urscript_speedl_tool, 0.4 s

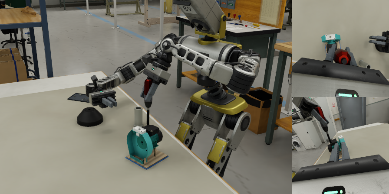R -136 551 1265, 54 -3 -84, -84 0 -54, 9. L 3 475 1167, -43 88 -23, -46 1 89, 30. Base. Camera 724, 0 38 93, 100 -1 0

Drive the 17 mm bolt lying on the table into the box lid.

speedl(in_tool([0.000, 0.000, 0.000, 0.00, 0.00, 0.00]), a=5) # right
rq_move(233) # right
speedl(in_tool([0.000, 0.000, 0.000, 0.00, 0.00, 0.00]), a=5) # left
rq_move(255) # left
set_base([0.000, 0.000, 0.000])
